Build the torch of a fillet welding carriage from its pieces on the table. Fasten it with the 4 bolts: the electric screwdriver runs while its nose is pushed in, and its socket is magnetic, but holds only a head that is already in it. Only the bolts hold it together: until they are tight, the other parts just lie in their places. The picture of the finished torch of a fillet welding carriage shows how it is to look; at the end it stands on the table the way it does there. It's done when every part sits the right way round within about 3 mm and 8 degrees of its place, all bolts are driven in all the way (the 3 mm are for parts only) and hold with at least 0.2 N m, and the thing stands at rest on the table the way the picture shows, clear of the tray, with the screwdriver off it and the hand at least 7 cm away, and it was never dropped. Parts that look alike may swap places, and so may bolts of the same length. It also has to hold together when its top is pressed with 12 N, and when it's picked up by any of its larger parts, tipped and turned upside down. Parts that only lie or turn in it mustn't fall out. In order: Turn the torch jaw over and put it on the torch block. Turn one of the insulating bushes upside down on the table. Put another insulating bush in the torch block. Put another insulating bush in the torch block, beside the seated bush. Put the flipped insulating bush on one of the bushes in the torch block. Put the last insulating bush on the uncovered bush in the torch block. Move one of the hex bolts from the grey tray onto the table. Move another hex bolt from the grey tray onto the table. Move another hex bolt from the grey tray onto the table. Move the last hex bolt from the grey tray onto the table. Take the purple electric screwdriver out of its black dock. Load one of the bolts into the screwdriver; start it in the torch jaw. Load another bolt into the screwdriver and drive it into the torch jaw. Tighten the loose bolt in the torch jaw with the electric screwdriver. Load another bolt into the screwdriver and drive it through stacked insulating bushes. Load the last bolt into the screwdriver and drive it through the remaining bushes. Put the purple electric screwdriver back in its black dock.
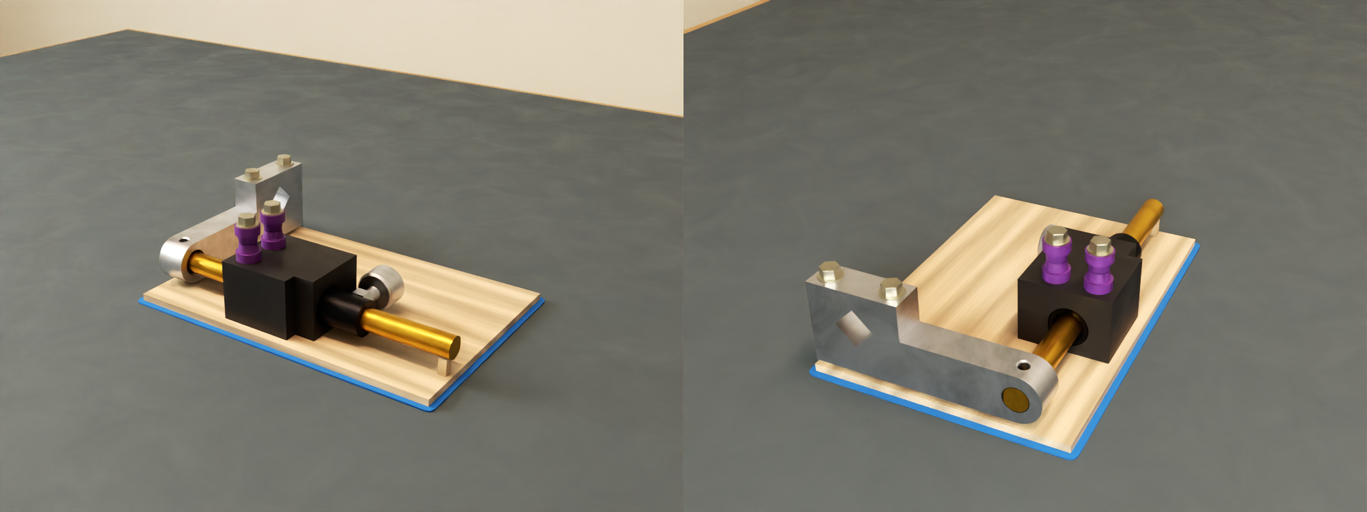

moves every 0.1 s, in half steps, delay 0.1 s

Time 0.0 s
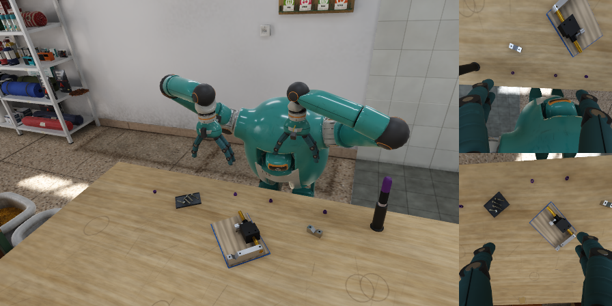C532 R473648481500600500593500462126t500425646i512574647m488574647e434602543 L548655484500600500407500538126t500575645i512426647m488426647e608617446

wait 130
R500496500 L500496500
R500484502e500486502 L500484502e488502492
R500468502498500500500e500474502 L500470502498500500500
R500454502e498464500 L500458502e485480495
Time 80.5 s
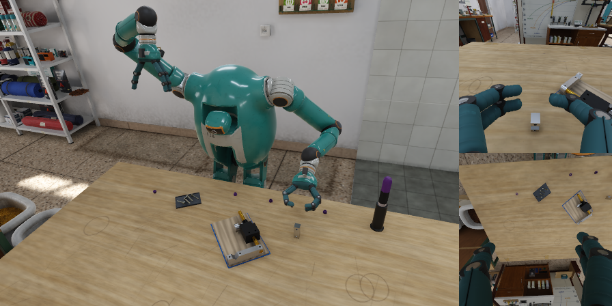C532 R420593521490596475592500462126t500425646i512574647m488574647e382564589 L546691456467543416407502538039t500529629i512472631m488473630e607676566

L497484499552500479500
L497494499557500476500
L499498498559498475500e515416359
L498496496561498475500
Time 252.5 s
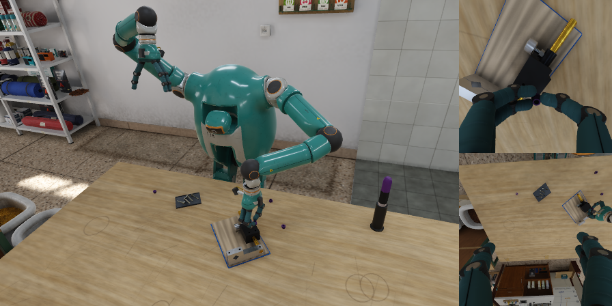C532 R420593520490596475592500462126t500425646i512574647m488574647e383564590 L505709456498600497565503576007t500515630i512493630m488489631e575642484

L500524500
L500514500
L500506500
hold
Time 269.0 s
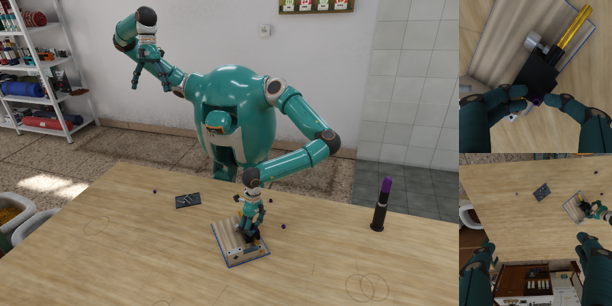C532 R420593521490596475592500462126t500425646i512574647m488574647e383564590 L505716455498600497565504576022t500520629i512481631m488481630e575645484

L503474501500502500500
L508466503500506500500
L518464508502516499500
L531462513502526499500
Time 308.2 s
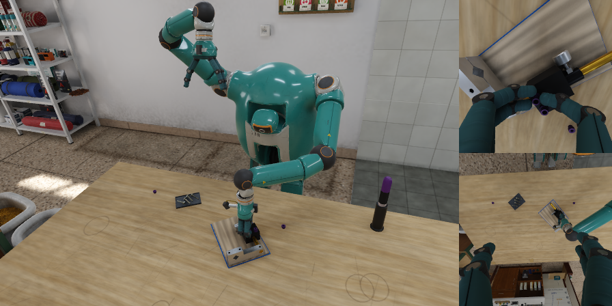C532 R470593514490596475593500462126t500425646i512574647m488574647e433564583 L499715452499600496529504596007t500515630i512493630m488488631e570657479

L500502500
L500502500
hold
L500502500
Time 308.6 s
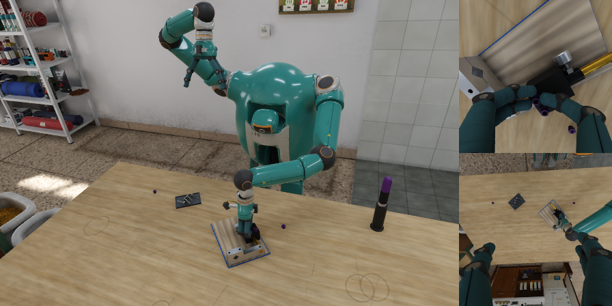C532 R470593514490596475593500462126t500425646i512574647m488574647e433564583 L499715452499600496529504596007t500515630i512493630m488488631e570657479

hold
hold
hold
hold
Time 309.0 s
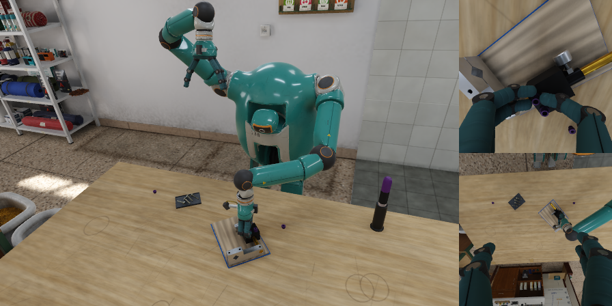C532 R470593514490596475593500462126t500425646i512574647m488574647e433564583 L499716452499600496529504596007t500514630i512493630m488488631e570657479

hold
Lt500498499m500503499
Lt500499500m500501500
Lt500501500i500499500m500499500
Lt500503500i500497500m500497500
Lt500505500i500495500m500495500
Lt500506500i500489501m500493500
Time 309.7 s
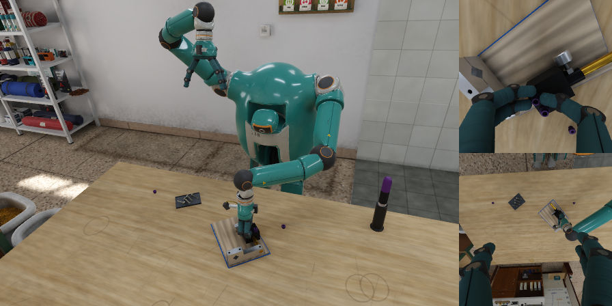C532 R470593514490596476593500462126t500425646i512574647m488574647e433564583 L499716452499600496529504596008t500515630i512492630m488487631e570657479

Lt500504500
hold
hold
hold
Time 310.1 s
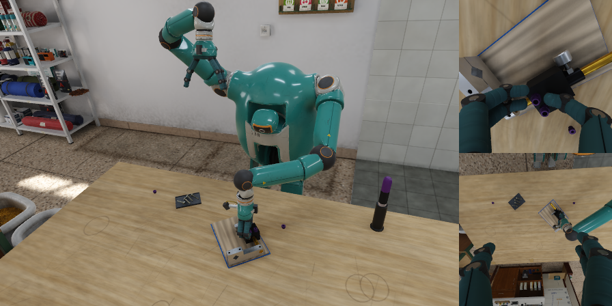C532 R470593514490596475593500462126t500425646i512574647m488574647e433564583 L499716452499600496529504596022t500520630i512482631m488481631e570657479

Lt500499500
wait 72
L500492500
L500484500
L503474501
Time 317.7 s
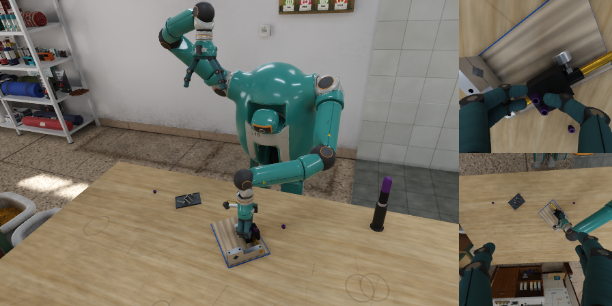C532 R470593514490596475593500462126t500425646i512574647m488574647e433564583 L499714452499600496529504596022t500520630i512481631m488480631e570656479

L511470506
L529476512500502500500
L548488521500504500500
L563496528500506500500
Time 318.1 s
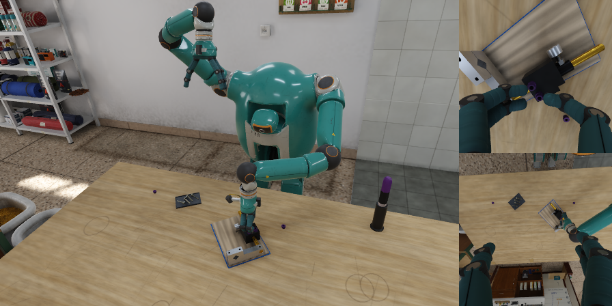C532 R470593514490596475593500462126t500425646i512574647m488574647e433564583 L503709454499600496530504595022t500520630i512481631m488480631e574656478

L577500533502508499500
L584500537502506499500
L584498537502506499500
L574504532500506500500
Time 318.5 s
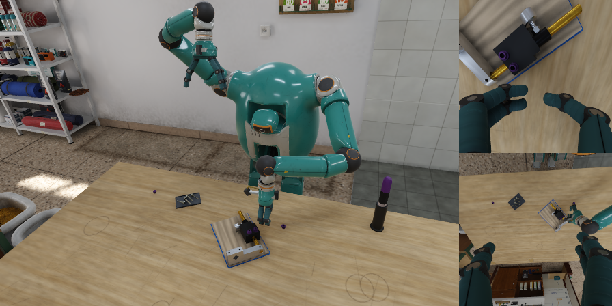C532 R470593514490596475593500462126t500425646i512574647m488574647e433564583 L523709463499600496535504594022t500520630i512481631m488480631e596661478

L561514527500506500500
L543530519502504499500
L525544513502502499500
L512548508
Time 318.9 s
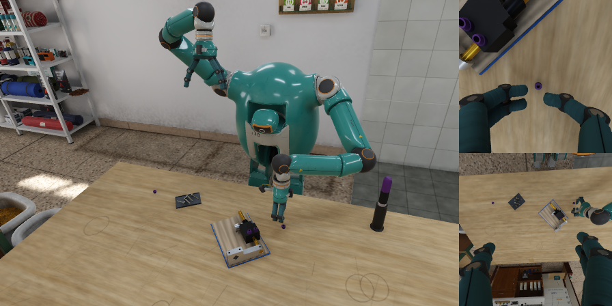C532 R470593514490596475593500462126t500425646i512574647m488574647e433564583 L532713467498600496538504593022t500520630i512481631m488480631e606663480

L504546500
L499536498
L499524498
L499510498
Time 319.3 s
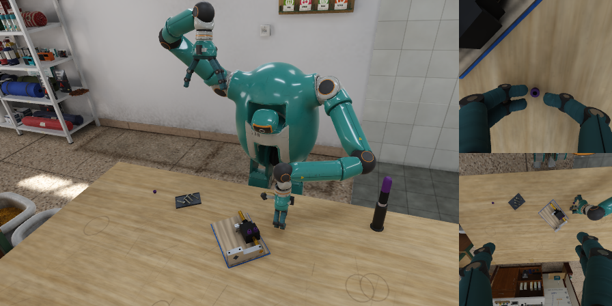C532 R470593514490596475593500462126t500425646i512574647m488574647e433564583 L533722468499600497538504592022t500520630i512481631m488480631e608667483

L500504500
hold
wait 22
L502504499
L504508498500502500500
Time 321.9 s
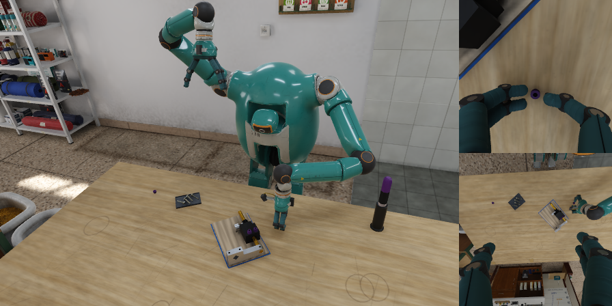C532 R470593514490596475593500462126t500425646i512574647m488574647e433564583 L533723467499600496538504592022t500520630i512481631m488480631e608667483

L504510498
L504512498
L504512498
L502510499
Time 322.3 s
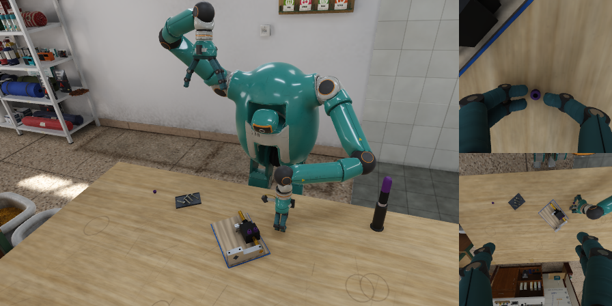C532 R470593514490596475593500462126t500425646i512574647m488574647e433564583 L534726467499600497539504592022t500520630i512481631m488480631e608668484

L500510500
L502512499
L502510499
L500506500
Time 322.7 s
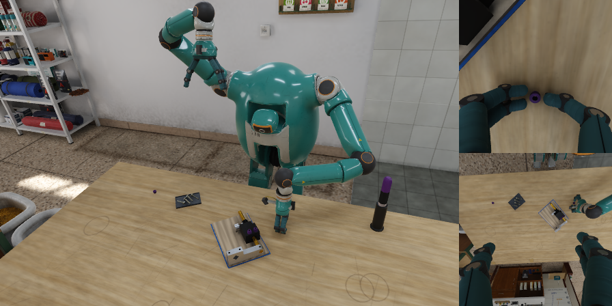C532 R470593514490596475593500462126t500425646i512574647m488574647e433564583 L534728467499600497539504592022t500520630i512481631m488480631e608669484

L500504500
L500506500
L500500500
Lt500501500m500501499
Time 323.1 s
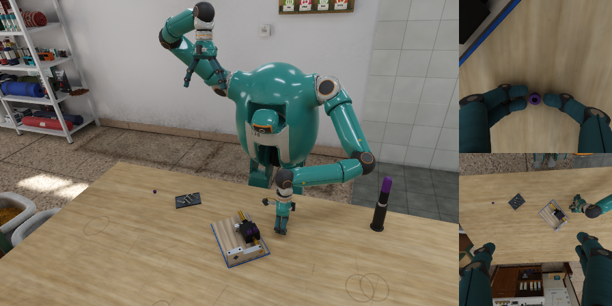C532 R470593514490596475593500462126t500425646i512574647m488574647e433564583 L534728467499600497539504592021t500519629i512481631m488480631e608669484

hold
hold
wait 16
Lt500495500i500505499m500505500
hold
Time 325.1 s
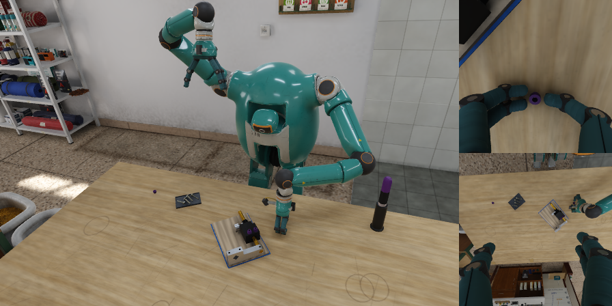C532 R470593514490596475593500462126t500425646i512574647m488574647e433564583 L534728467499600497539504592022t500520629i512481631m488481630e608669484

Li500505500
Lt500497500i500505500m500505500
Lt500497500i500505500m500505500
Lt500497500i500505500m500505500
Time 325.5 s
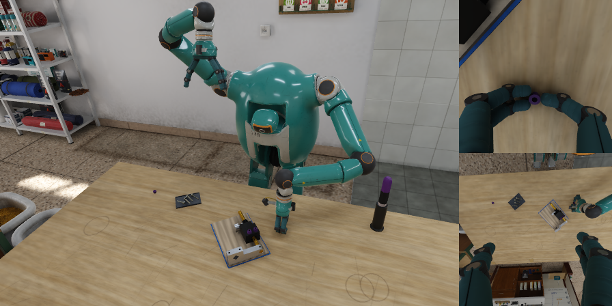C532 R470593514490596475593500462126t500425646i512574647m488574647e433564583 L534728467499600497539504592012t500516629i512487631m488486630e608669484

Lt500501500i500505500m500500501
Lt500500499i500500499m500501499
Lt500498498i500501498m500502498
Li500500499
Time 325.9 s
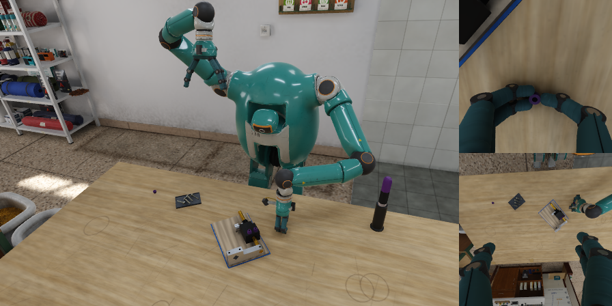C532 R470593514490596475593500462126t500425646i512574647m488574647e433564583 L534728467498600497539504592009t500515630i512491631m488489631e608669484

Lt500497499i500501500m500502499
hold
Lm500502500
Li500502499
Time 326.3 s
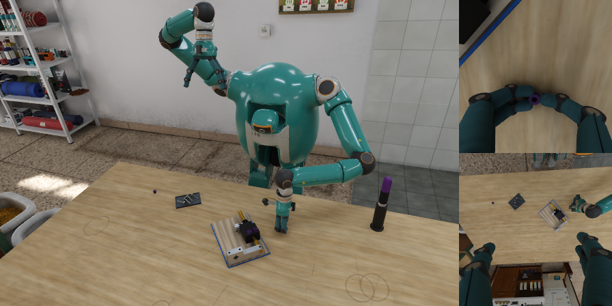C532 R470593514490596475593500462126t500425646i512574647m488574647e433564583 L534728467499600497539504592008t500514629i512490631m488489630e608669484

hold
hold
Lm500502499
hold
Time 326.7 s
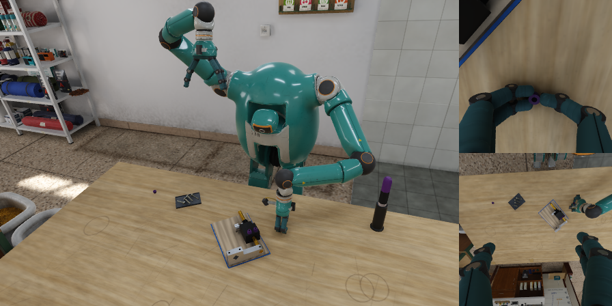C532 R470593514490596475593500462126t500425646i512574647m488574647e433564583 L534728467499600497539504592007t500514629i512490630m488489631e608669484

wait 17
Lt500498500
hold
hold
Lm500503498
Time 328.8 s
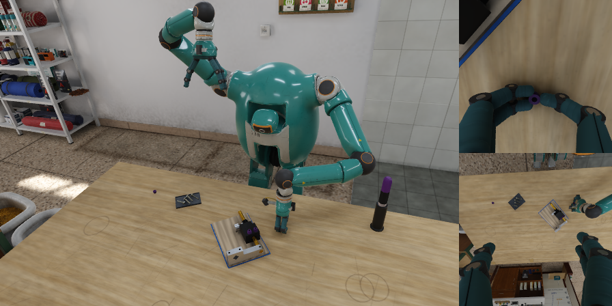C532 R470593514490596475593500462126t500425646i512574647m488574647e433564583 L534728467499600497539504592007t500514629i512490630m488489631e608669484

hold
hold
Lm500502499
Li500502499
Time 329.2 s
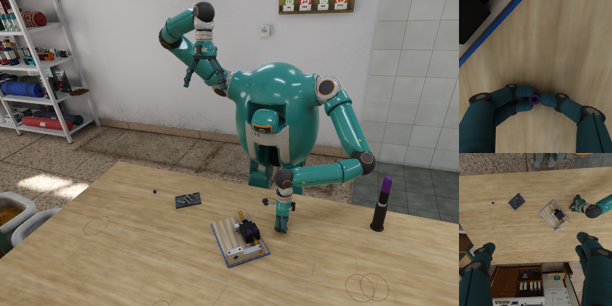C532 R470593514490596475593500462126t500425646i512574647m488574647e433564583 L534728467499600497539504592007t500514630i512490630m488490630e608669484

hold
hold
hold
hold
hold
Lt500498499
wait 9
Lm500501500
hold
L499498498
L499490498m500502499
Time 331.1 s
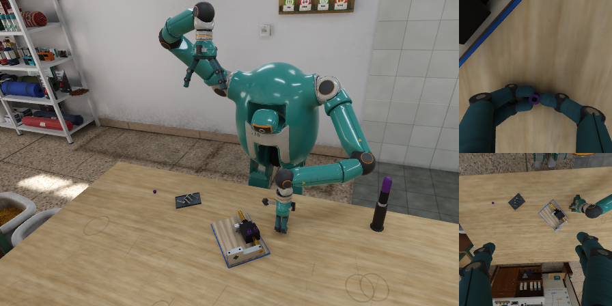C532 R470593514490596475593500462126t500425646i512574647m488574647e433564583 L534728467499600497539504592007t500514630i512490630m488489631e608669484

L499480498
L495472498500498500500
L487468495499494498500
L471470488499490498500
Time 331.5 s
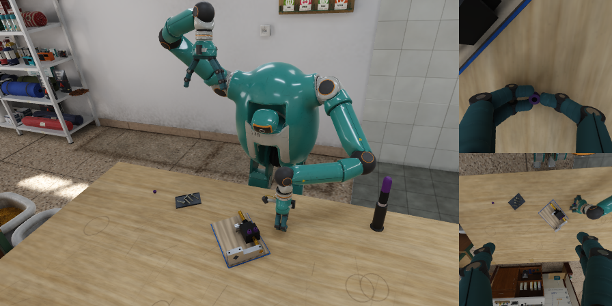C532 R470593514490596475593500462126t500425646i512574647m488574647e433564583 L534723466499600496538504593007t500514630i512490630m488489631e607667483

L457470479500484500500
L442466474500478500500
L431462470500476500500
L425460470500474500500
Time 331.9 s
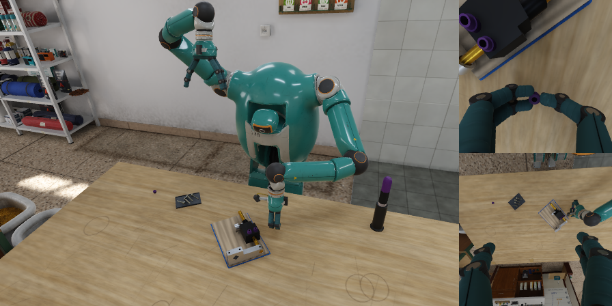C532 R470593514490596475593500462126t500425646i512574647m488574647e433564583 L525717462500600496527504596007t500514630i512490630m488489631e598665480

L425462470498474501500
L428464471498476501500
L435470475500478500500
L450484479500482500500
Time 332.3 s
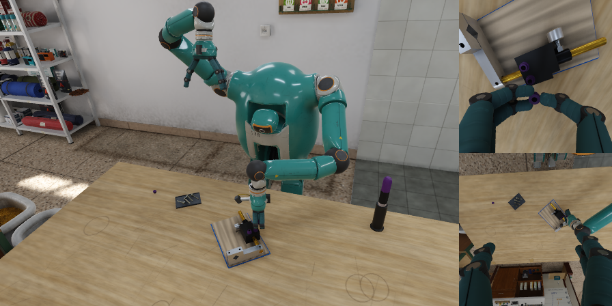C532 R470593514490596475593500462126t500425646i512574647m488574647e433564583 L509709456500600496508504600007t500514630i512490630m488489631e580660478

L468500485498488501500
L483516490498494501500
L494528496
L499526498
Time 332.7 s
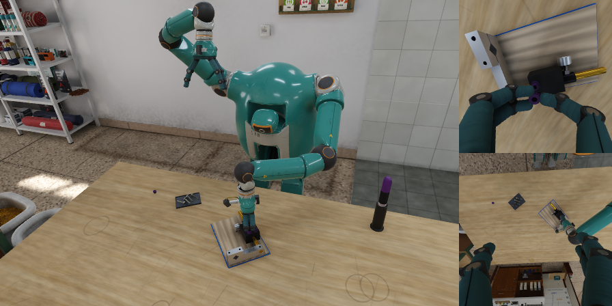C532 R470593514490596475593500462126t500425646i512574647m488574647e433564583 L501708452501600496498504600007t500514630i512490630m488489631e570657479

L498518501
hold
hold
hold
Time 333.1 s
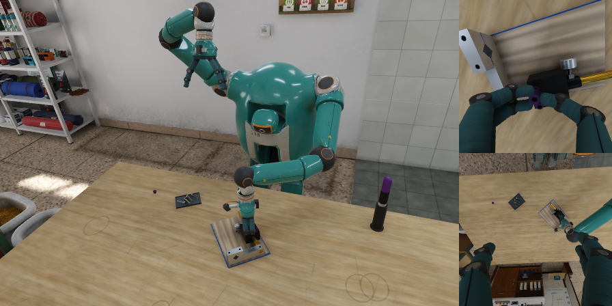C532 R470593514490596475593500462126t500425646i512574647m488574647e433564583 L500712452501600496498504600007t500514630i512490630m488489631e570659480

hold
Lt500498498
L500500500500498500500
hold
Lt500498499
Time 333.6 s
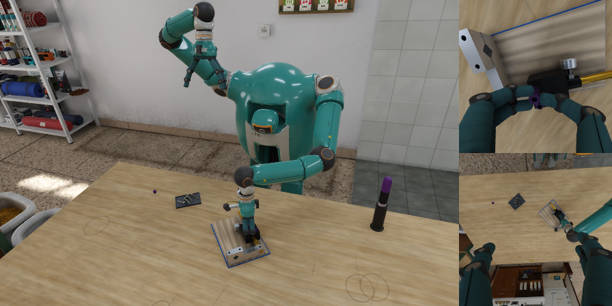C532 R470593514490596475593500462126t500425646i512574647m488574647e433564583 L500712452501600496498504600007t500514629i512490630m488489631e570659480

hold
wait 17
Lt500499500
hold
hold
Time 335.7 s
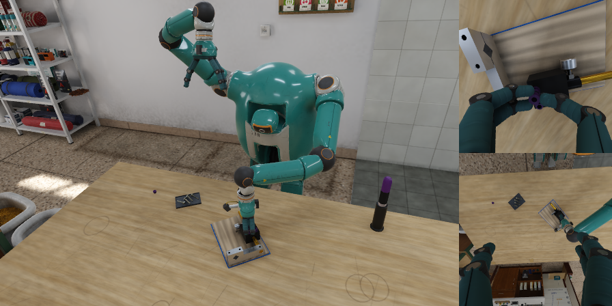C532 R470593514490596475593500462126t500425646i512574647m488574647e433564583 L500712452501600496497504600007t500514629i512490630m488489631e570659480

Lt500498499
hold
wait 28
L503502501
hold
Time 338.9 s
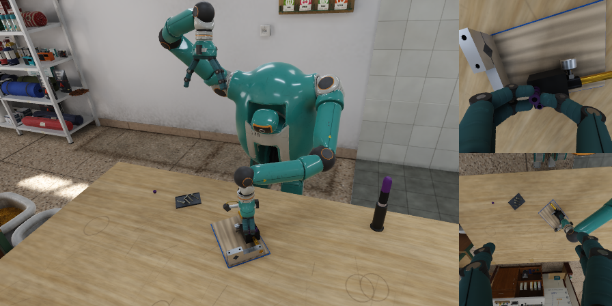C532 R470593514490596475593500462126t500425646i512574647m488574647e433564583 L500712452501600496497504600007t500514629i512490630m488489631e570659480

L503502501
L500502500
hold
L500502500
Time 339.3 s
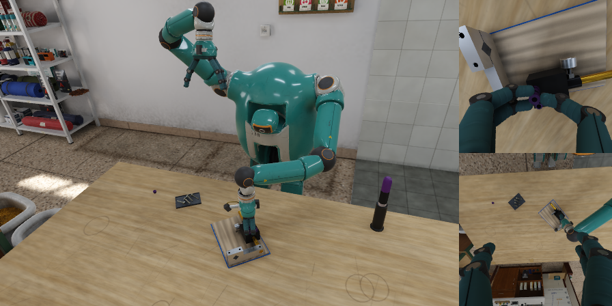C532 R470593514490596475593500462126t500425646i512574647m488574647e433564583 L501713452501600496497504600007t500514629i512490630m488489631e571659480

L500502500
L500504500
hold
hold
